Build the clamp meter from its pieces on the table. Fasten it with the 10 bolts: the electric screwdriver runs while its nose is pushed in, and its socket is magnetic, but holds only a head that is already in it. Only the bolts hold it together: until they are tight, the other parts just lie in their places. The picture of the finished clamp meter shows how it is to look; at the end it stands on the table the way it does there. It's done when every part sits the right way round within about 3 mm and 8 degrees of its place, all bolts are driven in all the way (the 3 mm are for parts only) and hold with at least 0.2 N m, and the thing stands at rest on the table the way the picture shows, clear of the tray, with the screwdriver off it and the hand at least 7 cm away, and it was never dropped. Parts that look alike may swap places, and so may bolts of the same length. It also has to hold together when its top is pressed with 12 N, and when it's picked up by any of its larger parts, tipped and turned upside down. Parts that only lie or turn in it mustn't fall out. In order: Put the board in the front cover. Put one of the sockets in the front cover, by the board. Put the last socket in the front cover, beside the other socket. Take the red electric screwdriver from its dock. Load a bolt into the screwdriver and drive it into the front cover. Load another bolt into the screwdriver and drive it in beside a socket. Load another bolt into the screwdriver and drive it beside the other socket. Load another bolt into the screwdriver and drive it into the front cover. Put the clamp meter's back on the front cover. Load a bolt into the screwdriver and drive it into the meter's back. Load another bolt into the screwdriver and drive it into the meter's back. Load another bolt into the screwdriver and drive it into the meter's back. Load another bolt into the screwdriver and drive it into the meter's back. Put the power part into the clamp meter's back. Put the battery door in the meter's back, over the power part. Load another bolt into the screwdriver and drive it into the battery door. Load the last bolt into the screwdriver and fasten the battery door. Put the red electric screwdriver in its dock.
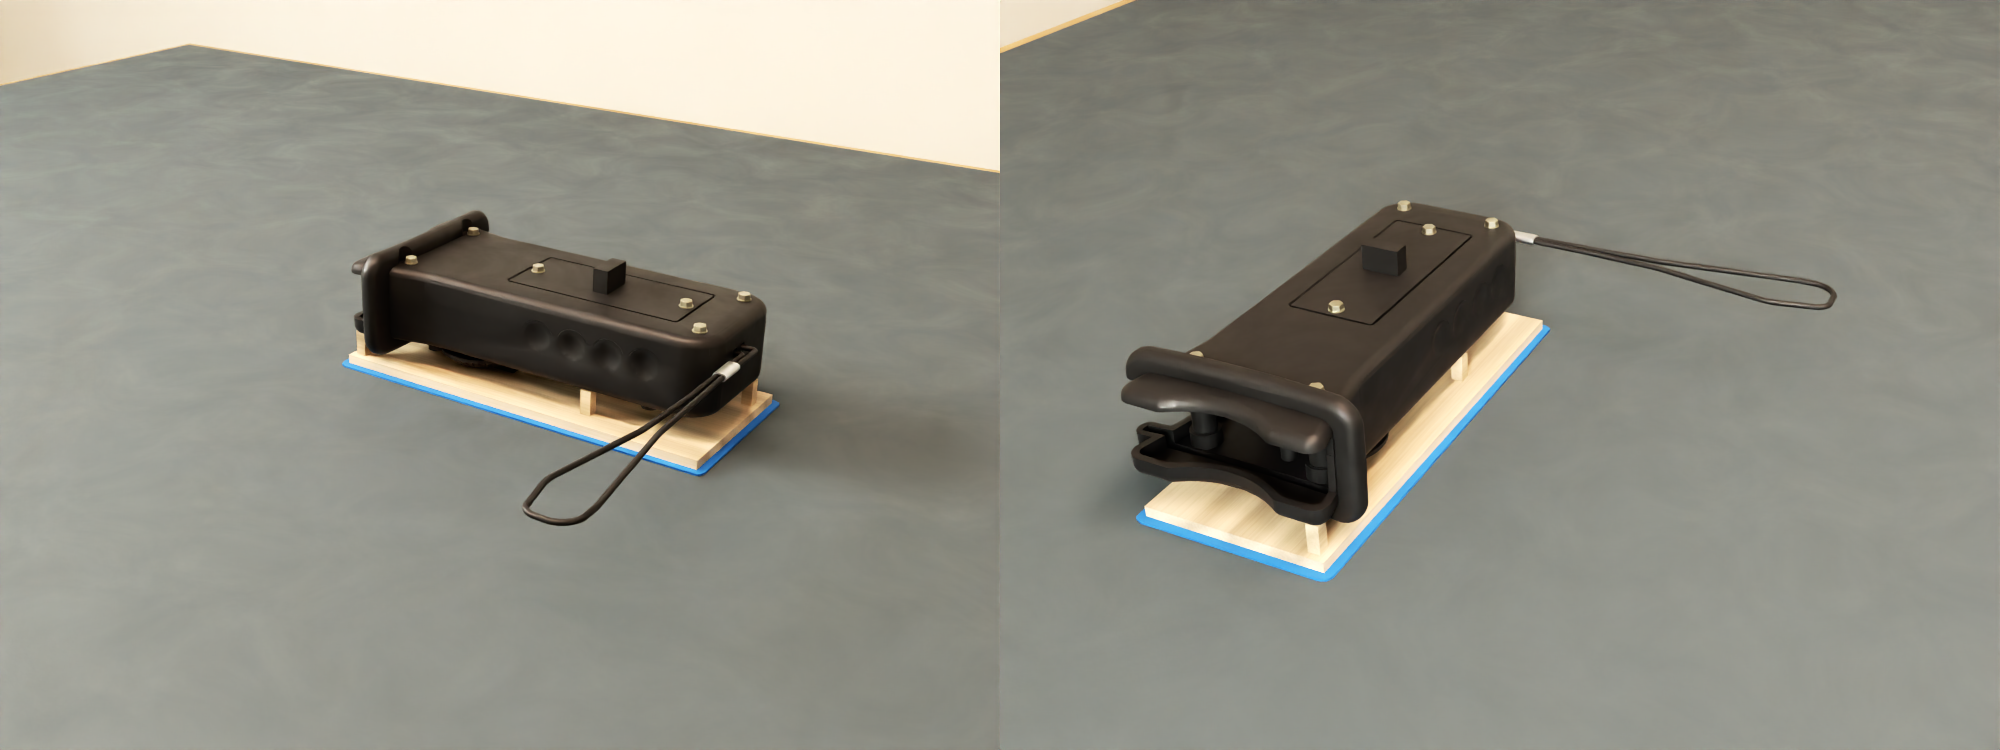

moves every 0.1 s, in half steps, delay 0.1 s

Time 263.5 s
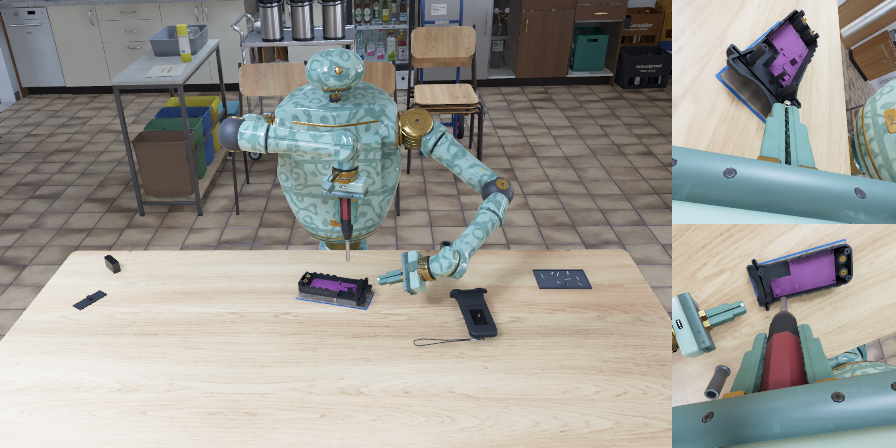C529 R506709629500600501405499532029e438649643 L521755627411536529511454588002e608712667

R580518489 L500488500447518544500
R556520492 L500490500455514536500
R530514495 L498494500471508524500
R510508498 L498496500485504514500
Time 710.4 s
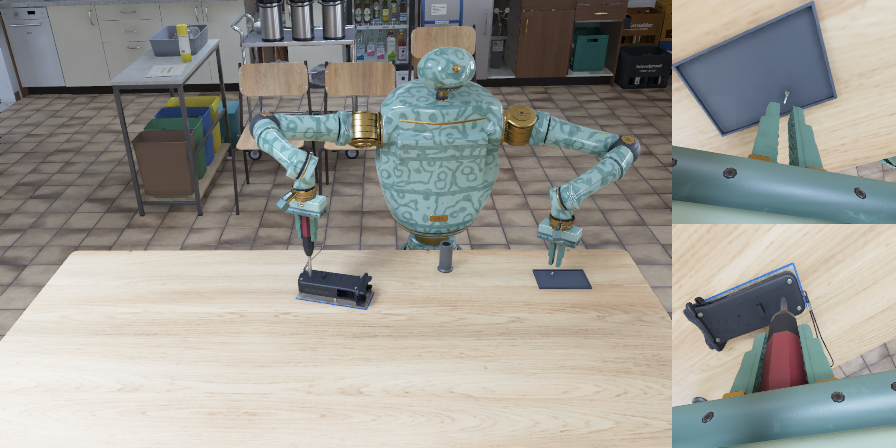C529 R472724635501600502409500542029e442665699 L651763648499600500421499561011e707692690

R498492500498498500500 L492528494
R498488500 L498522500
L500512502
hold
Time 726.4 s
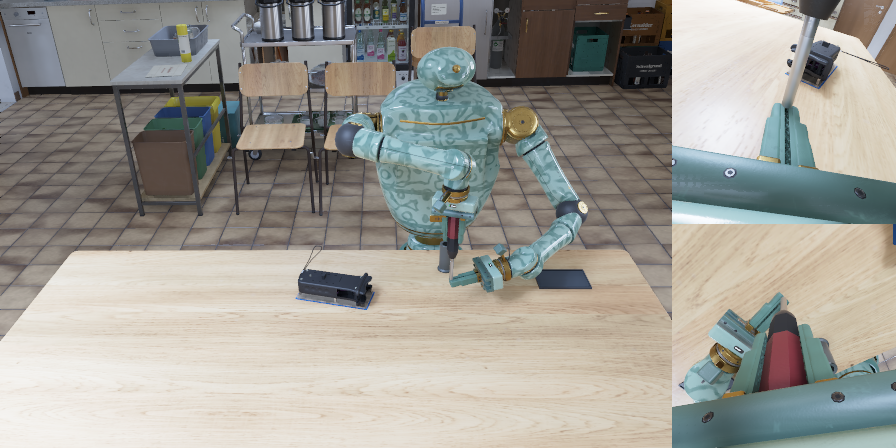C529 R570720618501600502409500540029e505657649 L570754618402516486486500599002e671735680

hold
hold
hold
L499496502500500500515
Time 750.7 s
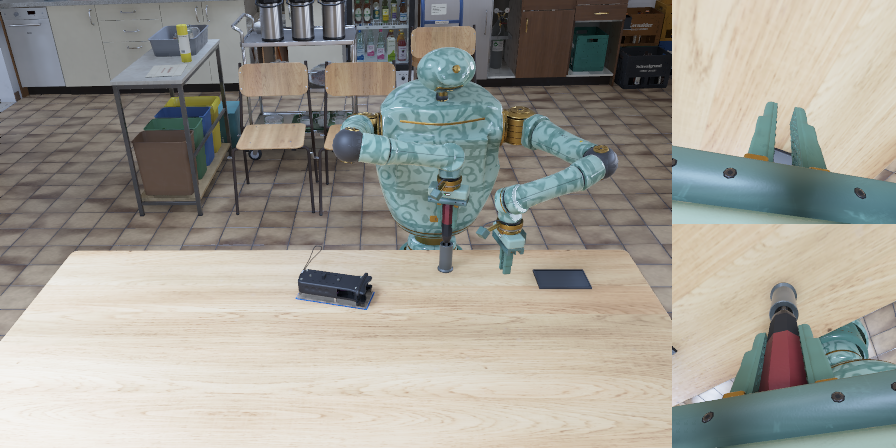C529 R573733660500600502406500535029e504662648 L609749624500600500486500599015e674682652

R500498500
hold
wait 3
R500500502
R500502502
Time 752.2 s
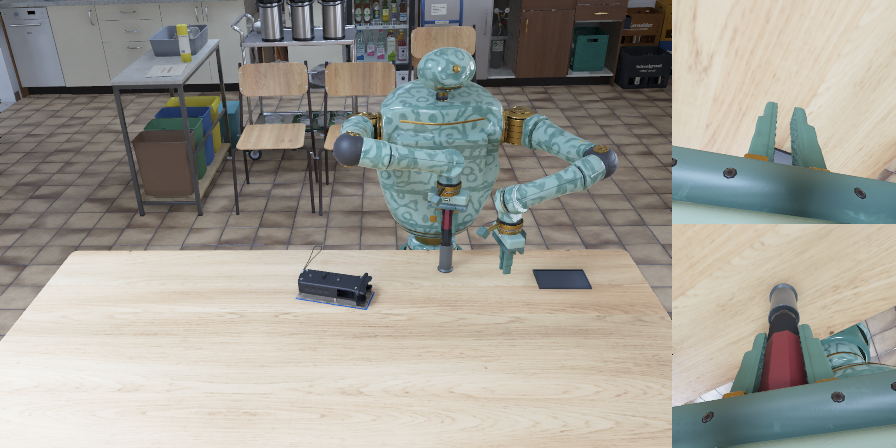C529 R574737660501600503406500535029e503664648 L609749624500600500486500599015e674682652

hold
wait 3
R500498500498500500520
R500500500
hold
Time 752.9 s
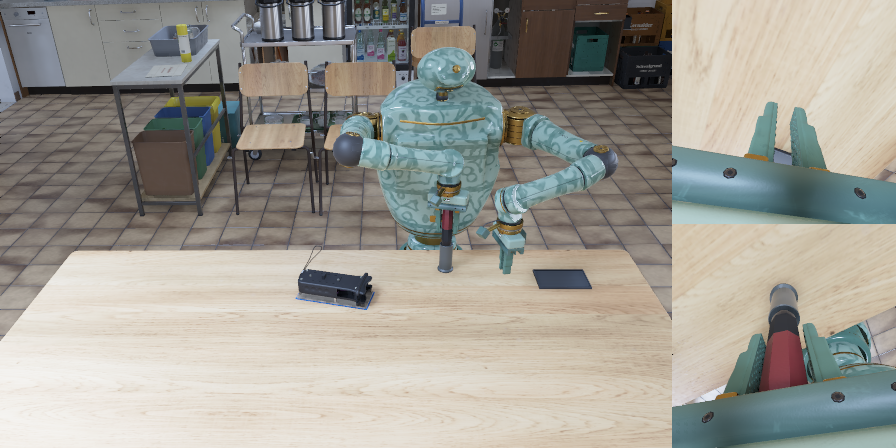C529 R574737660501600503406500535049e503664648 L609749624500600500486500599015e674682652

hold
hold
R498494500
R499486502
R500468502
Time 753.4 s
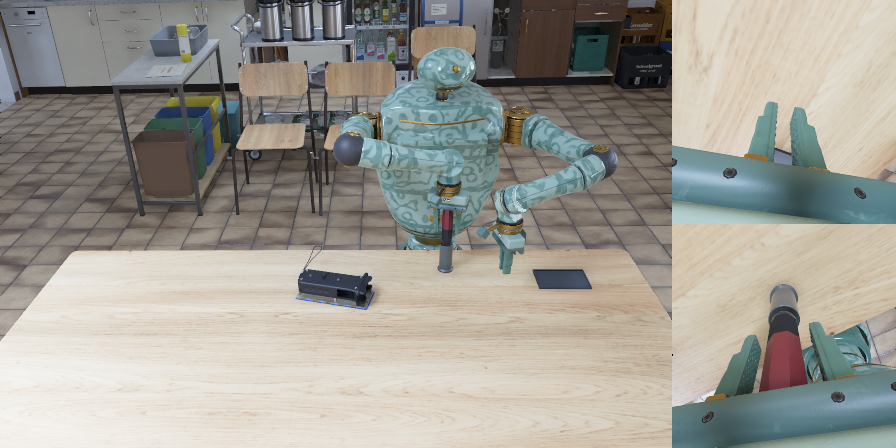C529 R573736660501600502406500535049e503663648 L609749624500600500486500599015e674682652

R500448502
R500430502
R499420502
R499422502
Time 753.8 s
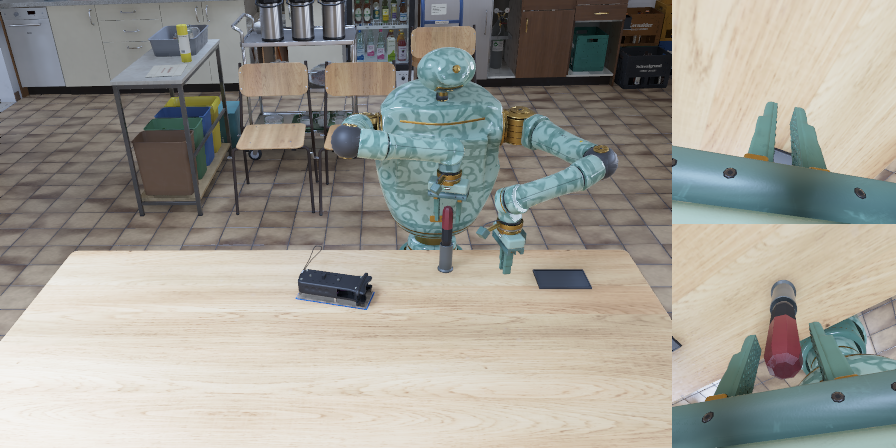C529 R573723661501600502406500535049e502654650 L609749624500600500486500599015e674682652

R503426503
R503442503
R500468502
R498486500
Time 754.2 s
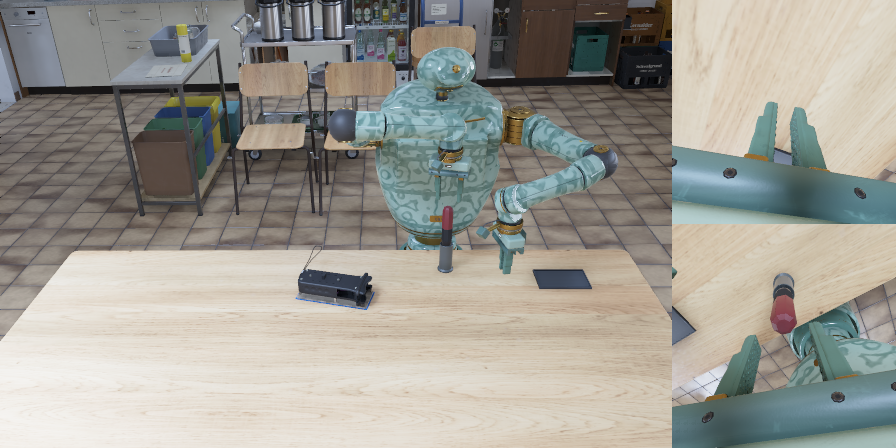C529 R574709661501600502406500535049e501647653 L609749624500600500486500599015e674682652

hold
R500498502
hold
hold
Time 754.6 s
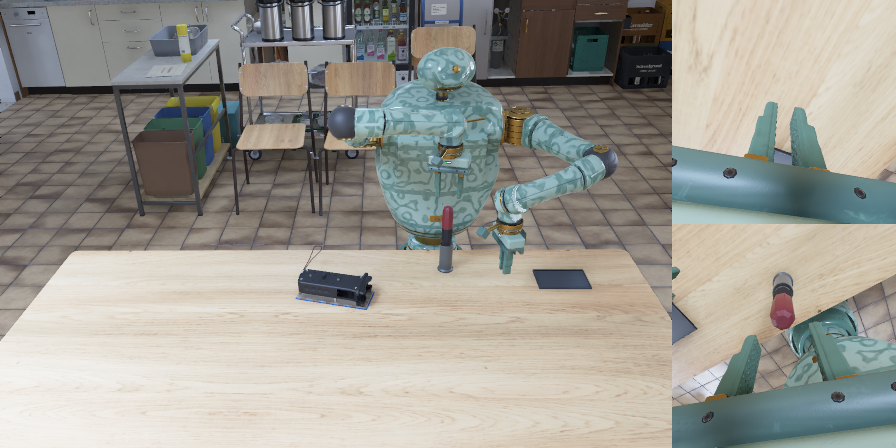C529 R573708661501600502406500535049e501647653 L609749624500600500486500599015e674682652

hold
hold
hold
hold
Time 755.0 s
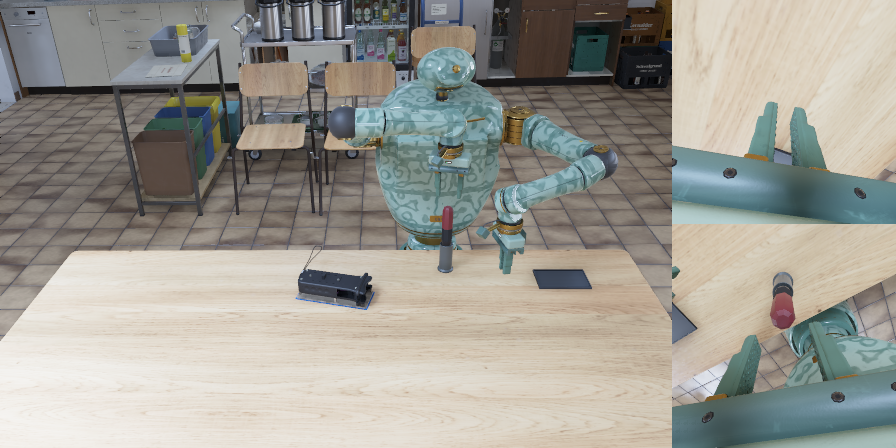C529 R573708661501600502406500535049e501647653 L609749624500600500486500599015e674682652

hold
hold
hold
hold
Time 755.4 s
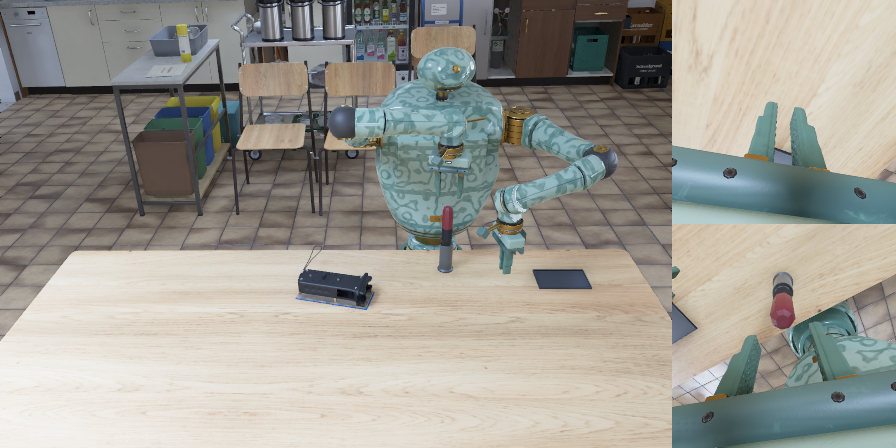C529 R573708661501600502406500535049e501647653 L609749624500600500486500599015e674682652

done
